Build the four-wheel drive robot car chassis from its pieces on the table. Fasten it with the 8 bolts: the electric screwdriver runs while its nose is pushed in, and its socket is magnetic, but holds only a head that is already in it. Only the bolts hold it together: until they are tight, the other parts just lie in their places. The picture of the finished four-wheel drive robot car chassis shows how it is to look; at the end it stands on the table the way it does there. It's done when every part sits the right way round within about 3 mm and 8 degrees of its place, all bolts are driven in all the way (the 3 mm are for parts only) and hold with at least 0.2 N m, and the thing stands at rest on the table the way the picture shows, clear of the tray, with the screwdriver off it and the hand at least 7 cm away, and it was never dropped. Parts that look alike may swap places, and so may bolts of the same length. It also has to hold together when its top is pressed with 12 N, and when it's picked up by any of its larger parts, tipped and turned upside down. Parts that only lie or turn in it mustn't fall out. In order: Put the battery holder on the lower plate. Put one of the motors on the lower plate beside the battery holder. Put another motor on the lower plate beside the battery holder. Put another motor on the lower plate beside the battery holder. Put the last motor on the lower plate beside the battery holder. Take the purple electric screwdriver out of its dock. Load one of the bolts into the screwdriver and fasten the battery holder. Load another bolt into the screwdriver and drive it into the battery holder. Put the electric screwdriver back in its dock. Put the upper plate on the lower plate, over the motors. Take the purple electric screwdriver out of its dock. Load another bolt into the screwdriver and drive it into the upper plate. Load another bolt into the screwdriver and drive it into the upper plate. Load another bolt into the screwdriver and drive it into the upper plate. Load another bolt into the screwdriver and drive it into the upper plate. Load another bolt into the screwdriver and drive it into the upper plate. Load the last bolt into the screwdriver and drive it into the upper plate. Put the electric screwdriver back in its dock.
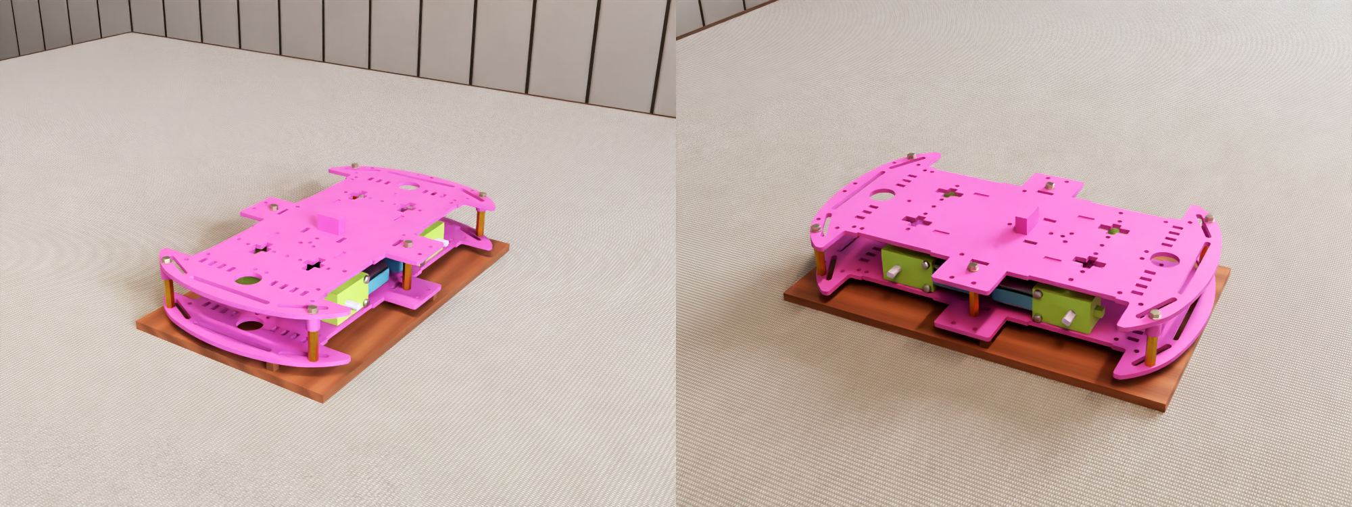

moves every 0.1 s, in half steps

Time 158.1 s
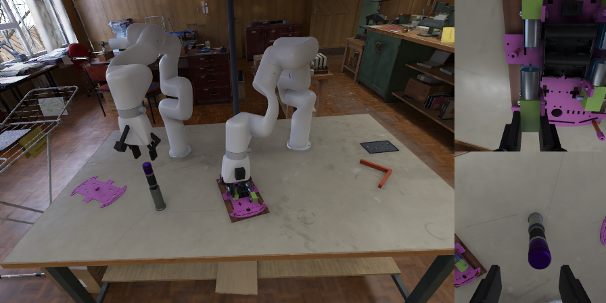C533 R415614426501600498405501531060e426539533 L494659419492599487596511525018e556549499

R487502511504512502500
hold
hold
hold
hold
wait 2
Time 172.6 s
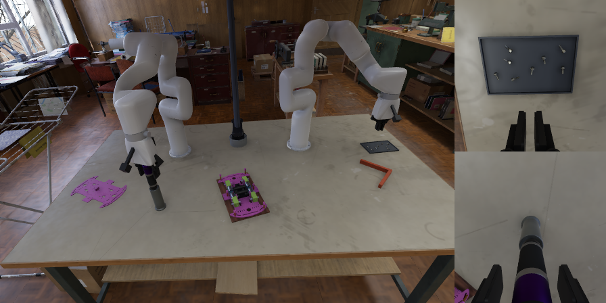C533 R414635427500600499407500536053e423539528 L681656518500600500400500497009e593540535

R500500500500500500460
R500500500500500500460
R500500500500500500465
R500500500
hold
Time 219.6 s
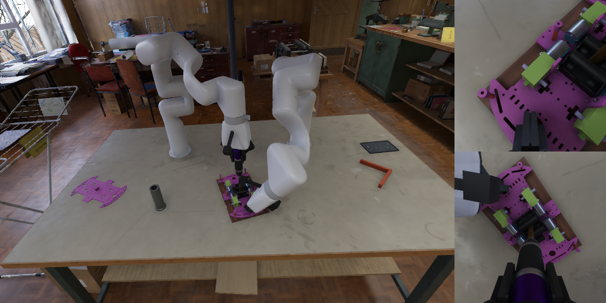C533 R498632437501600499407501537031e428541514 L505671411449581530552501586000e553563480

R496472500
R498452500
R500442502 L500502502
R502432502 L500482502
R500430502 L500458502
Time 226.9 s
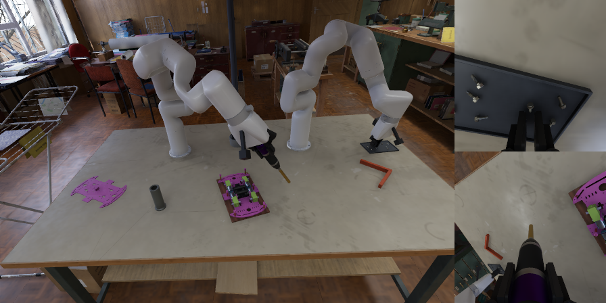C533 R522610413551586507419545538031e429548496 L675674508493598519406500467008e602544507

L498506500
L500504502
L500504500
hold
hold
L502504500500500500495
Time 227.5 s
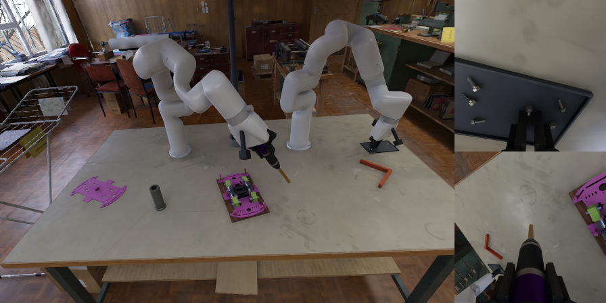C533 R522610413551586507419545538031e429548496 L675675508493598519406500467008e603544506

hold
hold
L498502500500500500494
hold
hold
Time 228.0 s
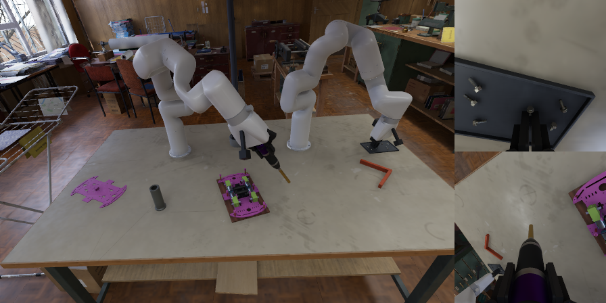C533 R522610413551586507419545538031e429548496 L675675508493598519406500467002e603544506

hold
L498496500
L498486500
L500480498
L502482498
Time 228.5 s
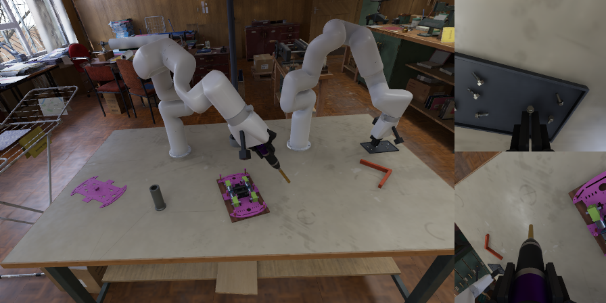C533 R522610413551586507419545538031e429548496 L675673508493598519406500467002e601543509

L500490500
hold
L500498500
hold
hold
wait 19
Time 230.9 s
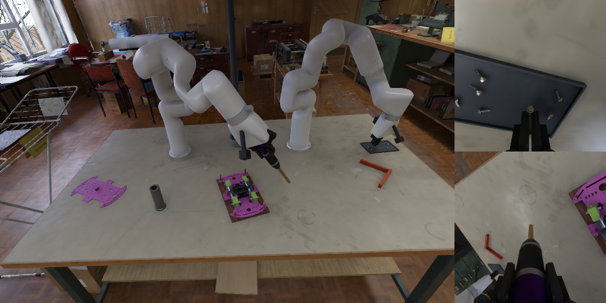C533 R522610413551586507419545538031e429548496 L675672508493598519406500467002e601543510

L496488494500502500500
L487470487498506502500
L466466470492516505500
L439476452489526509500
L420486437485532509500
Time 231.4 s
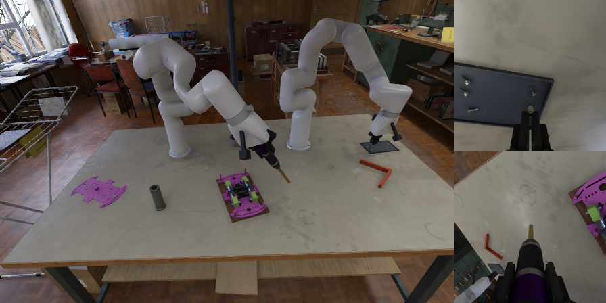C533 R522610413551586507419545538031e429548495 L670666504493598516403497475002e595540522

L413488431483536511500
L416492433483534511500
L417494431483536511500
L418494433481536511500e497506548
L414492433481536513500
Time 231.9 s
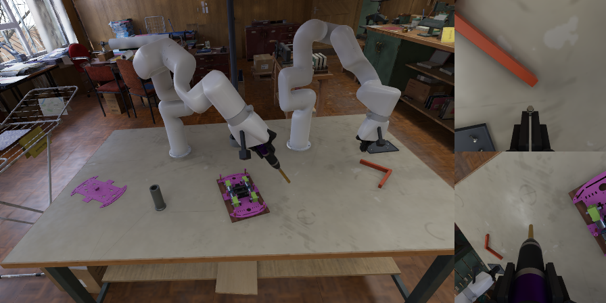C533 R522610413551586507419545538031e429548495 L648664486487599505401487508002e591540539

L412488436481534513500
L412488438483534511500
L412490438483536511500
L412494438483534511500
L414494433481534511500
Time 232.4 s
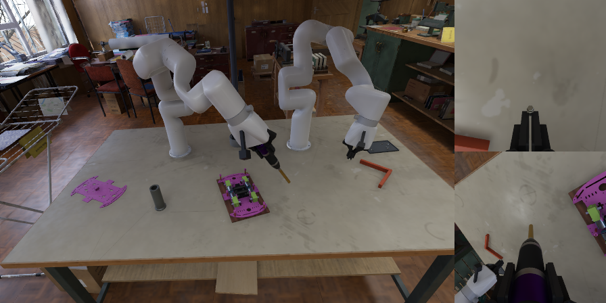C533 R522610413551586507419545538031e429548496 L622661467476597494413481545002e593542546

L416492433481534511500
L415490431481536513500
L418488433481534513500
L418488435481534511500
L414488435481534511500
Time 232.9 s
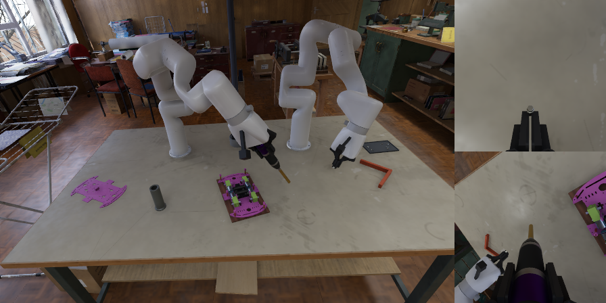C533 R522610413551586507419545538031e429548496 L601659451464593489431482571002e599542540

L412488434483534511500
L414488433483534511500e506496439
L416488433481534511500
L415490431481534511500
L418492433481534511500
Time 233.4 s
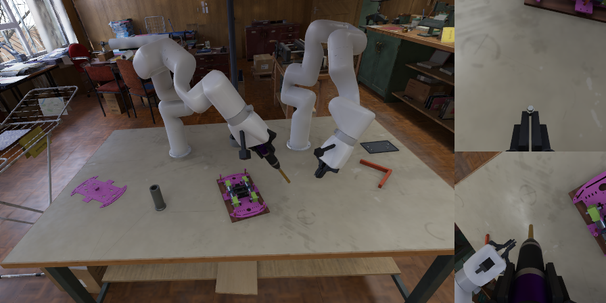C533 R522610413551586507419545538031e429548496 L575656433450586489463490592002e597540523

L419490431481534509500
L420488437483528509500
L418486447486522507500
L432492464492512505500
L449494479
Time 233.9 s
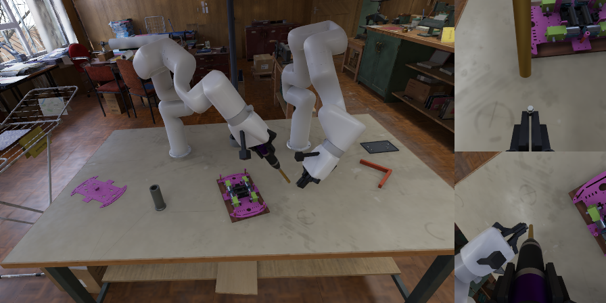C533 R522610413551586507419545538031e429548495 L556653419442581491485500599002e573541508

L473496492
hold
hold
hold
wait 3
L500500500
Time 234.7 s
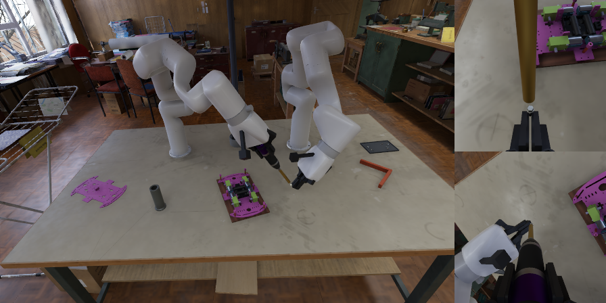C533 R522610413551586507419545538031e429548496 L551652418442581490485501599002e572542508

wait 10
L500498500
L496492498498502500500
L492486499
L492484499498502500500
L496484498
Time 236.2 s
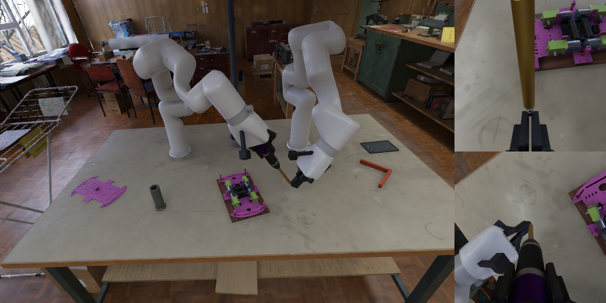C533 R522610413551586507419545538031e429548496 L550650417442581490486502599002e575541510

L496488498
L496492498
hold
hold
hold
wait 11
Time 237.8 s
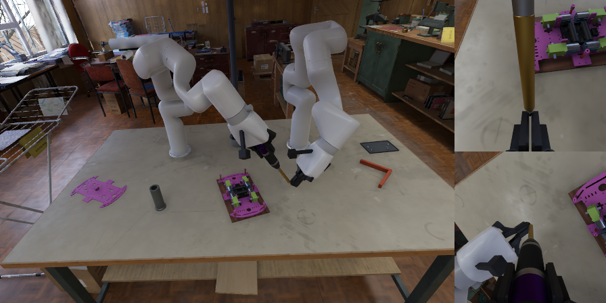C533 R521609413551586507419545538031e429548496 L549649417442581490486502599002e576541511

L500502498
L502502496
L500498498
R500498500506508500500
R498500500518528503500 L500496500
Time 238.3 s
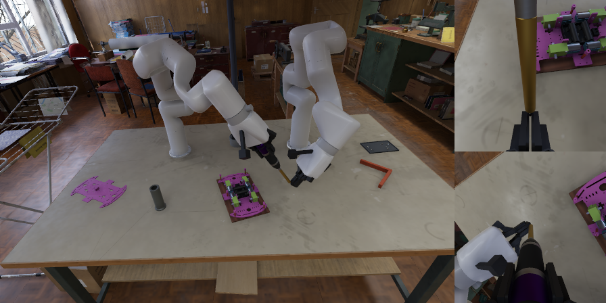C533 R522609413551586506420545540031e429548496 L549649417442581490486502599002e576541510

R498500502528544504500
R498500502530552504500
R500498502532552506500
R500498502532552506500 L502500502
R500498502532550504500
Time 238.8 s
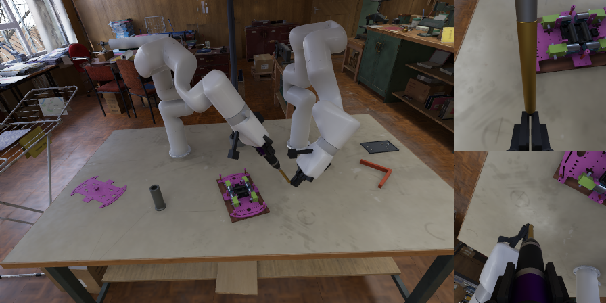C533 R522610413551586506447526581031e430547497 L549648417441580490486502599002e576541510

R498500500532552504500 L500500500
R498498500532550504500 L500500498
R500498502532550504500
R500496502524538504500 L502498498
R500498502508510501500 L500498500
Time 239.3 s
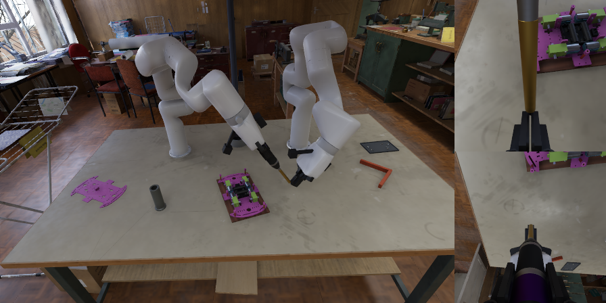C533 R521610413551586505488501599031e431547498 L549648417442581490487502599001e576541510

R500498500496488498500
R498500500494484498500 L498500502
R500498502494488498500
R498494498496494498500 L498502502
R500500500502502500500 L500500500
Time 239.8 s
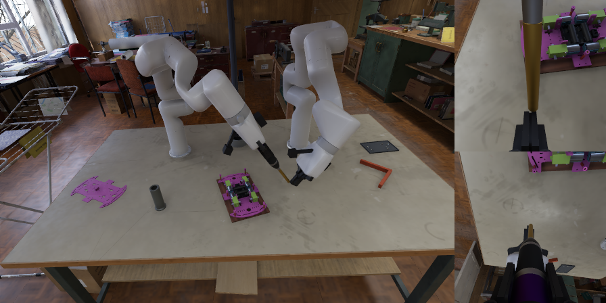C533 R521610414551586507479505598031e431547498 L549648417441580490486502599000e577540511

hold
hold
hold
hold
hold
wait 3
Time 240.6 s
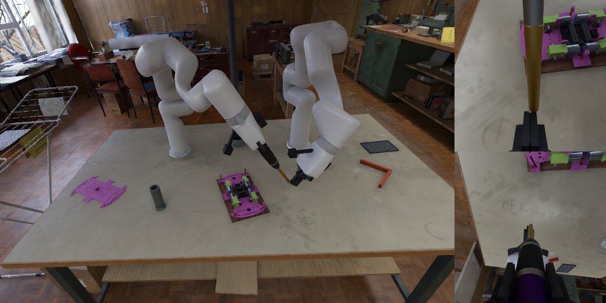C533 R521610414551586507481503598031e431547497 L549648417441580490486502599000e577541511

hold
hold
hold
hold
hold
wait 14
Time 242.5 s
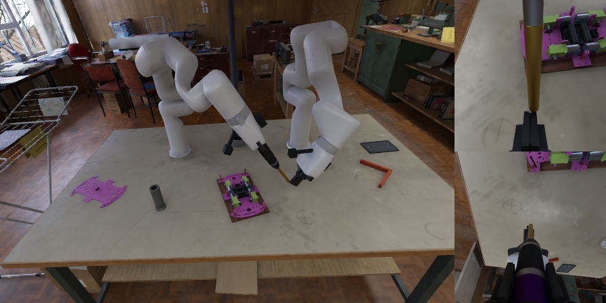C533 R521610414551586507481503598031e431547497 L549648417441580490486502599000e577541511

hold
hold
hold
hold
hold
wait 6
